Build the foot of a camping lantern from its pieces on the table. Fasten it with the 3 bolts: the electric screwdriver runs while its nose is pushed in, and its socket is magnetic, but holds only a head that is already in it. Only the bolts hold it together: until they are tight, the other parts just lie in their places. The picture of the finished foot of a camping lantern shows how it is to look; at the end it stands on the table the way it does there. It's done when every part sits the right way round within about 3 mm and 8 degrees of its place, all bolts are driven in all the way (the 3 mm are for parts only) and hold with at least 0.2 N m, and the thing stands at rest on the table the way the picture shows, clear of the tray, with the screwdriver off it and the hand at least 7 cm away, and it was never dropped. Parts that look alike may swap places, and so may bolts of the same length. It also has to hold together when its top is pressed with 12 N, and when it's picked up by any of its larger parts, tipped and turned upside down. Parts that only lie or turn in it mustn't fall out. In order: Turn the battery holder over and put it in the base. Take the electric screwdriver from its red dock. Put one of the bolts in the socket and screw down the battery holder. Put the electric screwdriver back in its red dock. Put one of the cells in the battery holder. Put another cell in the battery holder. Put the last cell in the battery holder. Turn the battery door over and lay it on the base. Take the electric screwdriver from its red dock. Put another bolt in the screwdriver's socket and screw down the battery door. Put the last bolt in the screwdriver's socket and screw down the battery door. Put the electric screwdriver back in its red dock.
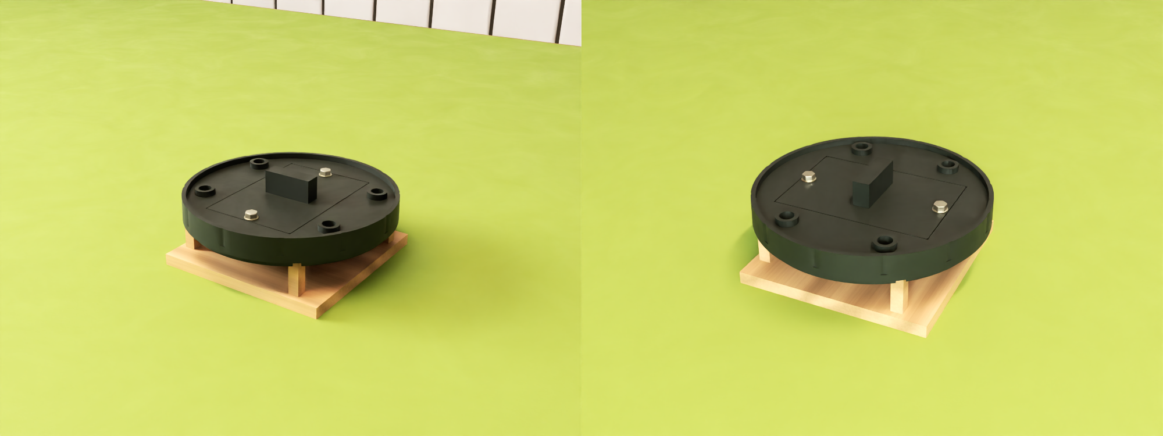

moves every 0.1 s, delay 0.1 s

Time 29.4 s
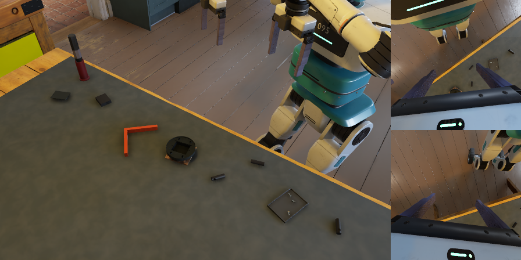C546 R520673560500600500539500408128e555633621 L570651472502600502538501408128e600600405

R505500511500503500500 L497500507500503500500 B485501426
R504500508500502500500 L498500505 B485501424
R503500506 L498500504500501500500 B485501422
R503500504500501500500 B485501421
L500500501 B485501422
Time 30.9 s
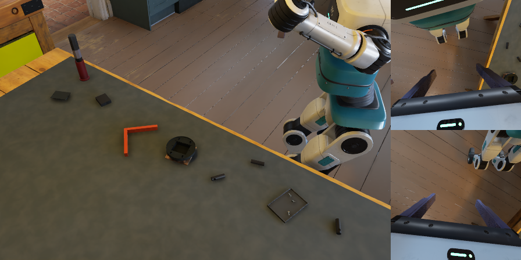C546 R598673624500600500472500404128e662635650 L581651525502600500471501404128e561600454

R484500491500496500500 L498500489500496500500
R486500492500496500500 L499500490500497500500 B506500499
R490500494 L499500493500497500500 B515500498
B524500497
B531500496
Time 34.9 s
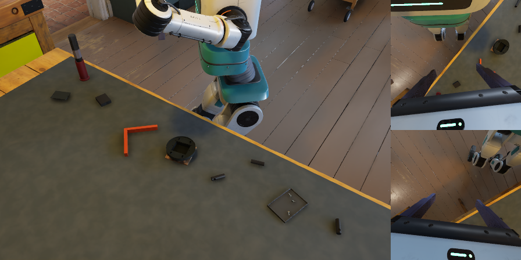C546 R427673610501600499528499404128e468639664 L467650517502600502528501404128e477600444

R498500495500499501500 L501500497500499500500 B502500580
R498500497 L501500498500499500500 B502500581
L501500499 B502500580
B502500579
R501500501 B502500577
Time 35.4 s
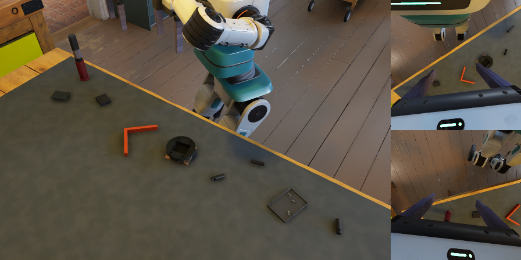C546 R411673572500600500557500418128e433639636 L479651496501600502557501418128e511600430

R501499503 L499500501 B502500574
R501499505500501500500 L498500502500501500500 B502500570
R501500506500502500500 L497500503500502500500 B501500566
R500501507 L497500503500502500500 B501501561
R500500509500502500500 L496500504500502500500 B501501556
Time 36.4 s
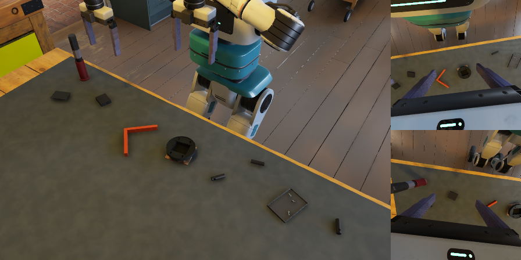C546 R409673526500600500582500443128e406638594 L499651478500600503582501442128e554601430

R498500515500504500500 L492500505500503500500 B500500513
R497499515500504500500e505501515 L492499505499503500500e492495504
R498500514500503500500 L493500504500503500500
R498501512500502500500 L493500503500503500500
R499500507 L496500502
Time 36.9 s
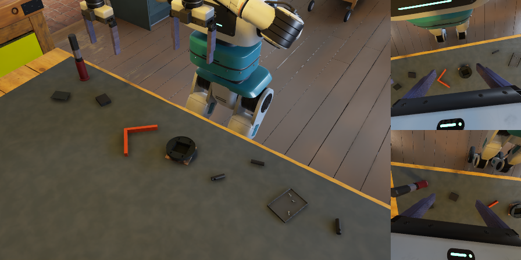C546 R409673531500600500580500440128e407638599 L496651479501600502580501440128e552600432

R500499502500501500500 L499500501
R500500500e500504498
hold
hold
hold
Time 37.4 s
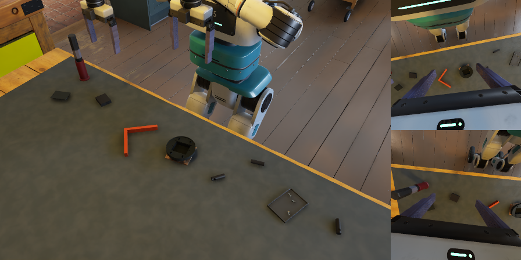C546 R409673531500600499580500440128e407639599 L496651480500600502579501439128e552600432

L500500500
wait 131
R500501500500500500460
R499505499500501500460
R497511497500502500460
R496520493500503500460
R495529490500505500473
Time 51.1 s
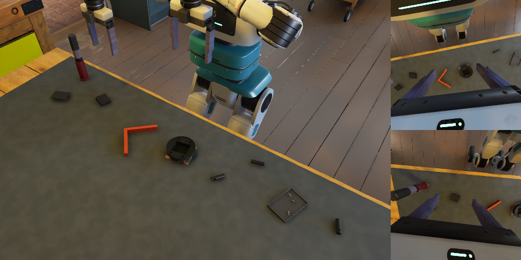C546 R407678530500600500578500437086e407640599 L496651480500600502579501439128e552600432

R492537488500506500500
R490541487499507500500
R490542487499507500500
R490541486500507501500
R490541486500507501500
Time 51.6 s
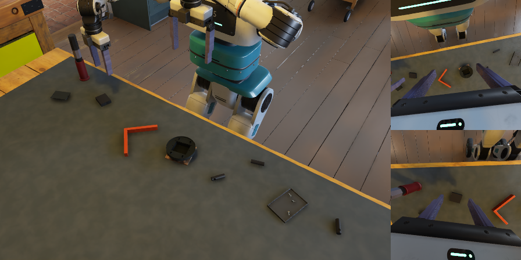C546 R403698524500600500570500429078e407645598 L496651480500600502579501439128e552600432

R489541488499507500500
R489538490499506500500
R491534491500505501500
R494524493500504501500
R497514495
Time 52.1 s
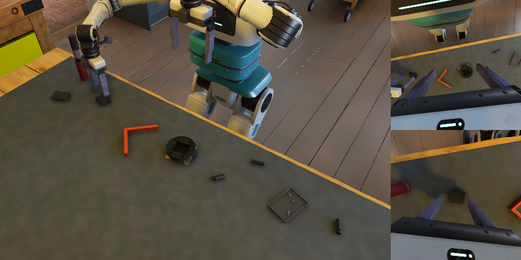C546 R397720518500600500561500421078e407654591 L496651480500600502579501439128e552600432

R499507497499501500500
hold
hold
hold
hold
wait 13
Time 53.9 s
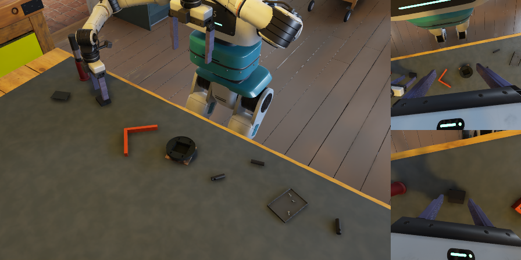C546 R397722517500600500560499420078e407655591 L496651480500600502579501439128e552600432

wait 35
R500501500500500500492
R500505499
R501511498
R502515498500500501500
R502516499
R501514499
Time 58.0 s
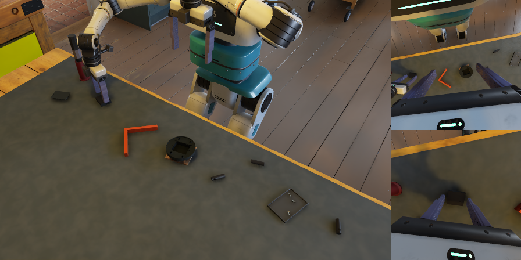C546 R398728516499600500560500420070e408657590 L496651480500600502579501439128e552600432

R500511500
R500509500
R499507500
hold
hold
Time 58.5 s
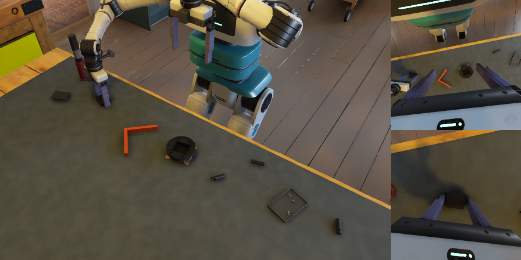C546 R397732516499600500560500420070e408658590 L496651480500600502579501439128e552600432

R500500500500499500460
R500500500500499500460
R500500500500500500460
hold
R500500500500500500460
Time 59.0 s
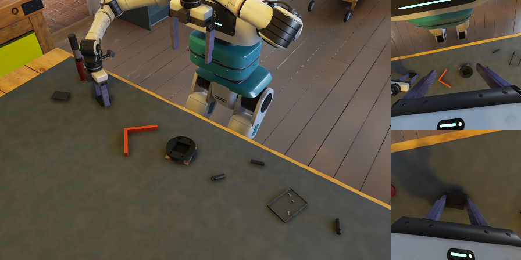C546 R397732516499600500561500421057e408658590 L496651480500600502579501439128e552600432

R500500500500500500490
R500500500500500500490
R500500500500500500490
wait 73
R500499500 L500500500500499500460
R500494500 L497502500502496502460
R501487500 L493505501505491505460
R502477500499501499500 L488511502510483509500
R506469497497501496500 L483515503514475512460
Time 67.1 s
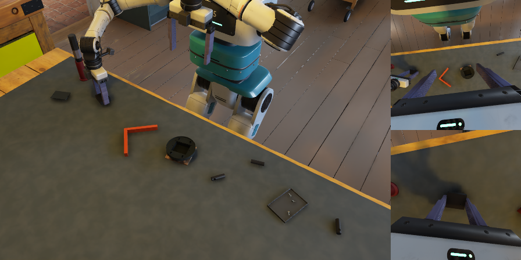C546 R398726516500600499560499420057e408656591 L492653480492599510587512452105e555603430

R515465492493502491500 L478517504518471513460
R526465488489504485500 L476519505522470512460
R534472484486506479500 L477519505525470510460e531531487
R540478481483507475500 L479517504527470509473
R542480479483507474500 L479517503529472508500
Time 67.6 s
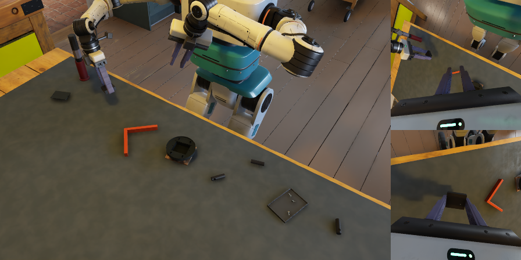C546 R413710509528593475547464420057e409651598 L480663483460584536591536518019e571619422

R541478477483506474500e505494515 L479517502531474506500
R539477477483506473500 L479518501533476504500
R538477479484505472500 L478518502534478503500
R538476480484505472500 L478517503536480502500
R538474481485504472500 L479517502537483501500
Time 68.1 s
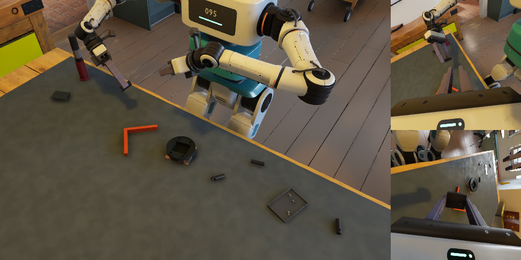C546 R434697497563556446510425435057e412651605 L468673485434550556569510572019e582642421

R537473483486503472500 L480515502538486500500
R534473484486503472500 L480514501539488499500
R529476486487502475500 L481514500537492499500
R524480488490501480500 L484513500533495499500
R517486492493500486500 L489510500525497499500
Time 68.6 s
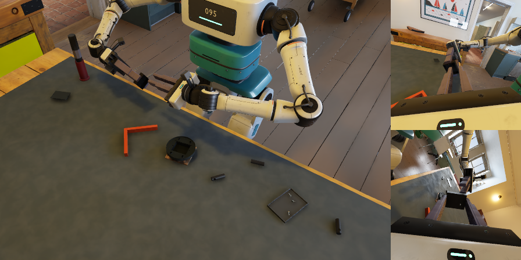C546 R452684488575507435469416455057e415663604 L458681485424509564554454571019e583672431

R510491495495500491500 L493506501515498499500
L497502501507499500500
hold
L500500500
R501500500
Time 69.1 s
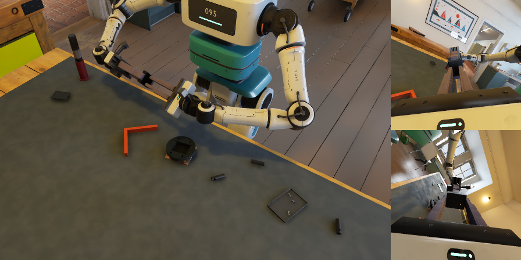C546 R454682487575498434462417459057e417667602 L456682485423500563552443564019e582679435

hold
R500500500
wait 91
L498499501500500499500
L497498502
L496498503
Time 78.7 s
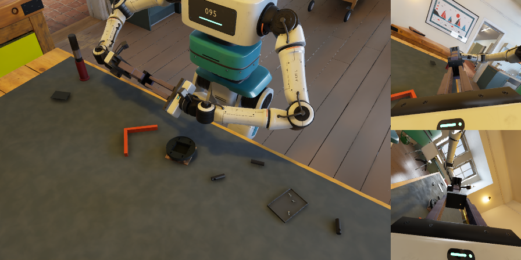C546 R454682487576498435462417459057e417667602 L456682486423501563552443564019e582679435

L496499504
L496500503
L496500503
L497500503
L497500503
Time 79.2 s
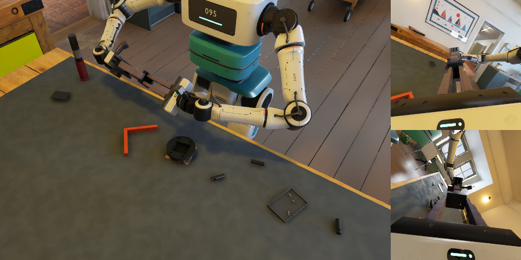C546 R454682487576498435462417459057e417667602 L453681488423501563552443564019e579678435

hold
L500500501
L500500500500500500481
hold
L500500500
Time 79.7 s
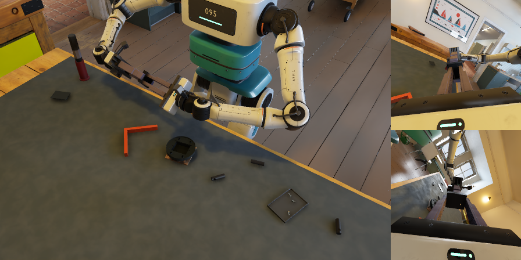C546 R454682487576498435462417459057e417667602 L453682488423501563552443564019e579679435

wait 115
R500500500500500500516
hold
hold
hold
hold
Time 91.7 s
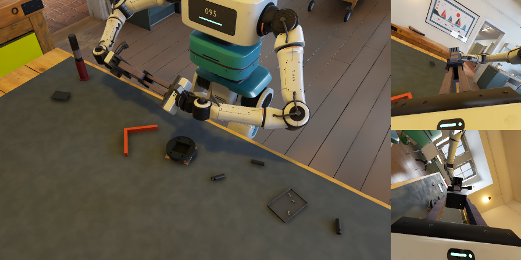C546 R454682487576498435462417459073e417667602 L453681488423501564552443564014e579679435

R500500500
hold
R497500503
R493501507
R485501515501500501500e497485509
R475500524502500502500
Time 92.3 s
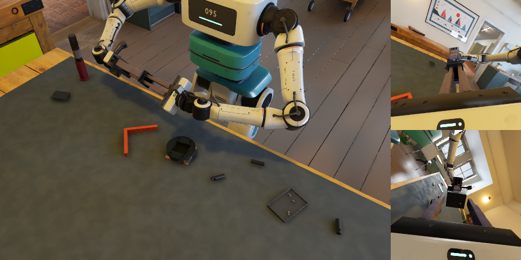C546 R452682489576499435463417459073e416664605 L453682488423501564552443564014e579679435

R471495531506500507500 L501501499499501499500
R473489534510500512482 L503503497497501497500
R477484537513499514500 L506506492494501494500
R479483539514499515500 L509510487490501491500
R479483540514500516500 L513515482486502488500
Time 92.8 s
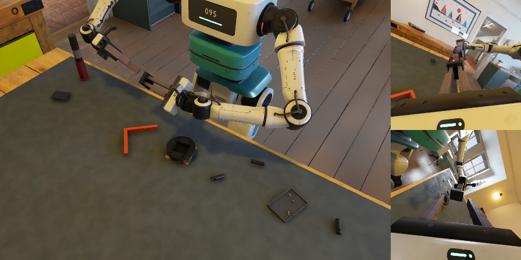C546 R438677508573524436478420444058e416631616 L454684486424511564549444567014e580671430

R478481540514500516500 L517519477483503485500
R475480540514499516500e525449511 L519520473481504483500
R470482539514499517500 L520520471480504482500
R464488537515500517500 L520520470480504481500e492455490
R460495535516500518500e514475498 L521519470480504481500
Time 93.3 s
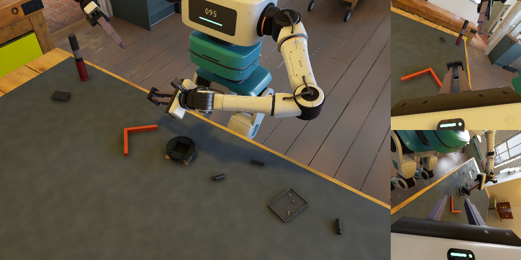C546 R425667528561558446499433426055e427605621 L463693473435548559540456580014e580651422

R456500532516500518500 L522519470480505481500
R451502530515500518500e503482488 L524518469481505481500
R448505525515500517500 L524516468481506480500
R447508521515500517500e494486479 L524515468481506480500
R446510519515500517500 L521516470482506481500
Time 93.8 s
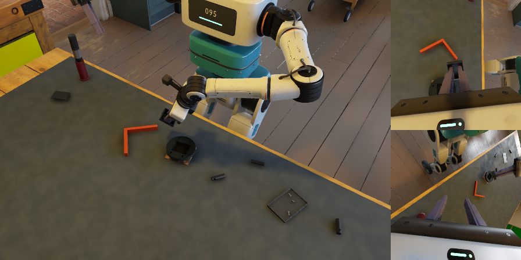C546 R398666547534590471518464409055e430592613 L477704454468588535536477591014e570631421

R447508519514501518500 L519518473485505484500
R450507518513501517500e496487478 L514521481489504488500e481493503
R455506516512500515500 L509523490493503493500
R465505513509500512500 L504520496497501497500
R477503509506500508500 L501515499499500499500
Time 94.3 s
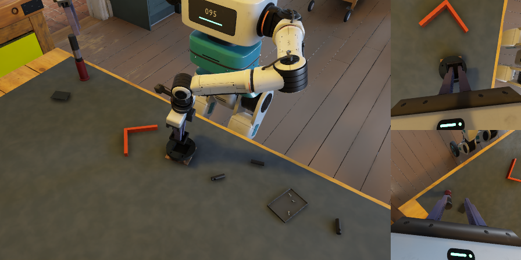C546 R372670557506600496524494403055e427587602 L485715443491598516538489592014e561629422

R488501505503500505500 L500509500
hold
hold
hold
hold
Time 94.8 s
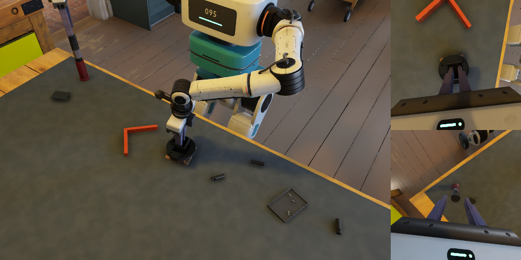C546 R367670558500600499524500403055e426586601 L485718443491598515538489592014e561630422

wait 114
L500501500
L500502500
L501504499500500499500
L501505499
L500505499
